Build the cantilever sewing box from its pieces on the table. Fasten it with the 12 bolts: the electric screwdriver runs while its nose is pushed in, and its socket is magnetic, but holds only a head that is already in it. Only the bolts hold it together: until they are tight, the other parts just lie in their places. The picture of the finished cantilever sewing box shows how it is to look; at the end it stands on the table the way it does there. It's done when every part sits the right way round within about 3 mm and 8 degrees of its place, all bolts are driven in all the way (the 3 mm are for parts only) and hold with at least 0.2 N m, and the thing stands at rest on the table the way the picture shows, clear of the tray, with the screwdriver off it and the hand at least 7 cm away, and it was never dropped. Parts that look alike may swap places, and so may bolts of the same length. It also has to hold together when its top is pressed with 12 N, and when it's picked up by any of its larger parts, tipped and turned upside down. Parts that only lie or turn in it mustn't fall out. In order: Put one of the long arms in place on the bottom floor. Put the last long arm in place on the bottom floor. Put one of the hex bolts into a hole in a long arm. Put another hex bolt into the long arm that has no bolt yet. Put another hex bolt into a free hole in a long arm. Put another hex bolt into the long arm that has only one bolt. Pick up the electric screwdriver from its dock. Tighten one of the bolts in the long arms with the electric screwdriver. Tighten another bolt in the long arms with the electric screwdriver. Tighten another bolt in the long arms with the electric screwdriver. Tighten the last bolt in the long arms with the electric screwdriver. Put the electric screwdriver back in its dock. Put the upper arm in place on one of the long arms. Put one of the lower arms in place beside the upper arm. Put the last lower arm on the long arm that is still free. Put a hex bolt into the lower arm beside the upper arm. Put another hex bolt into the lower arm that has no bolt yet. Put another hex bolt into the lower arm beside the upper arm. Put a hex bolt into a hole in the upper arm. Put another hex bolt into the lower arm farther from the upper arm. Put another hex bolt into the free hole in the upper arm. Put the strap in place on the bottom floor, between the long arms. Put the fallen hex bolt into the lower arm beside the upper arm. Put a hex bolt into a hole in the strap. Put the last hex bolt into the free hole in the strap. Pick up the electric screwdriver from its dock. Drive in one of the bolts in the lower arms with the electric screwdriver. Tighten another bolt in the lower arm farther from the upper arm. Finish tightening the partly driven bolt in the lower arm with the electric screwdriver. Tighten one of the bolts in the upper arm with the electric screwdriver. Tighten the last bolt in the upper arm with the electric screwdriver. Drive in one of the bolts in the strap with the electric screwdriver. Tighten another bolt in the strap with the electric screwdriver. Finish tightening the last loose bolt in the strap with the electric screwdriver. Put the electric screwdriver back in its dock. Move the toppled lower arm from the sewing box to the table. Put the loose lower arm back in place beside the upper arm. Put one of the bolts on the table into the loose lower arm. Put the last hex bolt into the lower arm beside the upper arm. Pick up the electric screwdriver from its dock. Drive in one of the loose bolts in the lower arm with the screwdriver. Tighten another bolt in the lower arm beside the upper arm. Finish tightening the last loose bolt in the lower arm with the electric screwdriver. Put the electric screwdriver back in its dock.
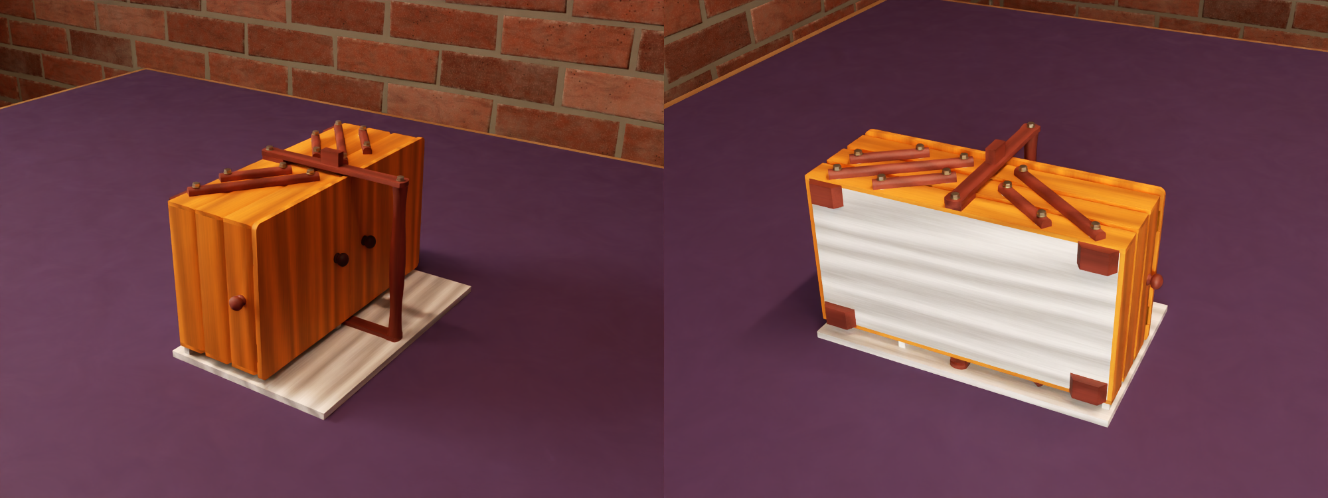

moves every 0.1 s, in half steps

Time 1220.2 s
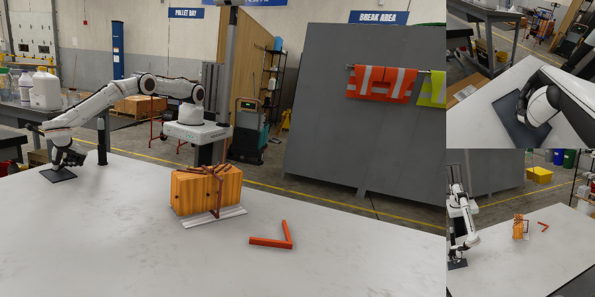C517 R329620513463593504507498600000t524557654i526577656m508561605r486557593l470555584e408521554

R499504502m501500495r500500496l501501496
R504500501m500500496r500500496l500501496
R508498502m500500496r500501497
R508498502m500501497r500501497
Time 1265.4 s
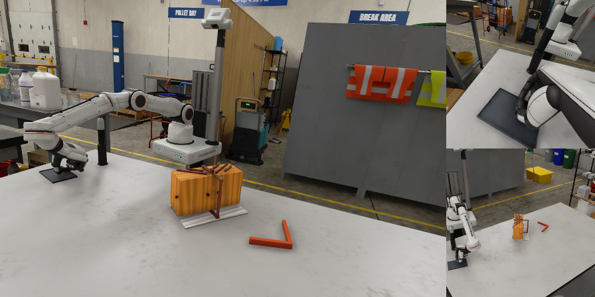C517 R338621510469593520551498586000t525557654i527575656m509563597r486558587l469557578e398540552

R509498498
R511490499492498492500t500500499i500499500m500499501r500500501l501500501
R515482498482498481500t500498500i499502500m500499504r500500503l501500502
R520482495484498483500t500496500i499505500m500498506r500499507l500500504
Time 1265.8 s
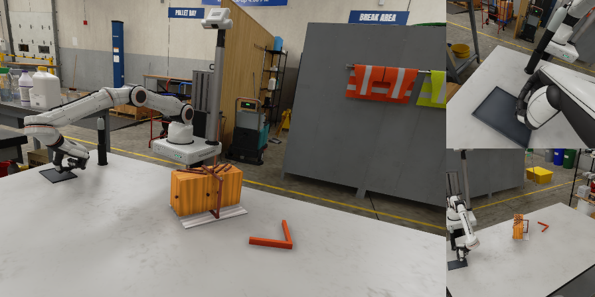C517 R341619509476596513550501586000t525556654i526577656m509561599r486558588l470557580e398535553

R525492490492500492500r500499506l500500502
R521498491m499500503l500500502
Rm499501503l500500502
hold
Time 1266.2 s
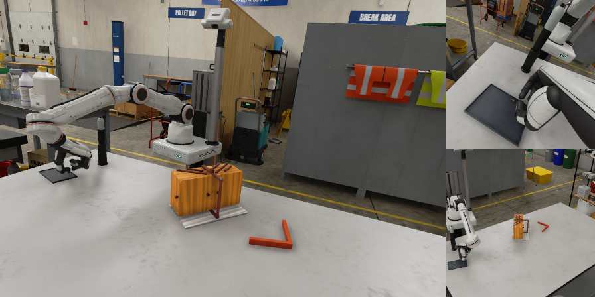C517 R344619507478597511550502586000t525554654i526581656m509561604r486557594l469557583e399533554

Rl501499501
Rl501499501
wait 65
R501492502500498500500t500504500i500495500
R502478501500494500500
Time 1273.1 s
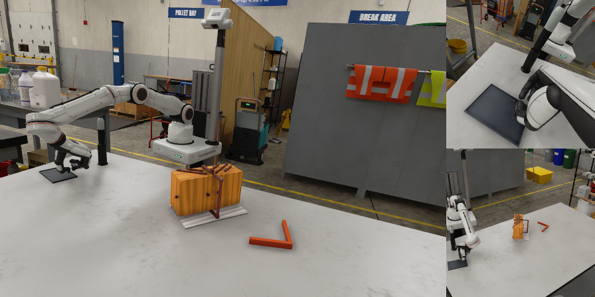C517 R344618507478597511550501587000t525554654i526580657m509561605r486557594l470556584e399532554

R502470499501486502500t500504500
R503474497503474503500t500503501i501495500
R505482497503466503500t500499500i500498499m500501500
R503482497505462503500t500501499i501497498m500501497r500501497l500500498
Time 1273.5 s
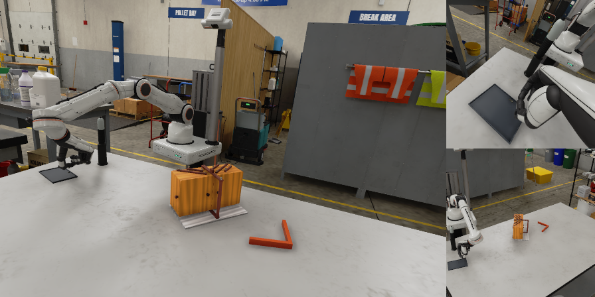C517 R345613506475597508533501594000t525557655i526576657m509561605r486557594l470556584e403525554

R501482498505464503500t500502498i500497498m500500496r500500496l500500496
R501484498505464503500t500503499m500500495r500500496
R499484498505464503500m500500496r500500496l501501497
R497484497505464503500m500500496r500501497l501501498
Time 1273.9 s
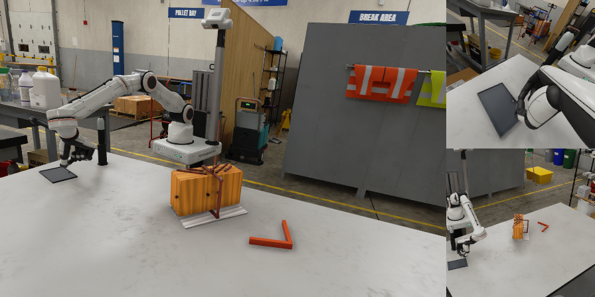C517 R344610505471596504505497600000t524558654i526575656m509562600r486557589l470556580e409517556

R497484497505462503500r500501497l501501498
R495486497503462503500l500500499
R495486495503464503500m500500499
R495486495505464503500
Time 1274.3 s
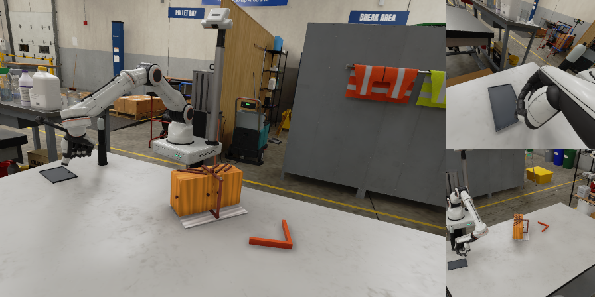C517 R343607503469595498477494597000t524558654i526575656m509562597r486558586l470557578e414509560

R493486494505464503500
R491488494503464503500
R491488494503464503500
R493490494503464503500
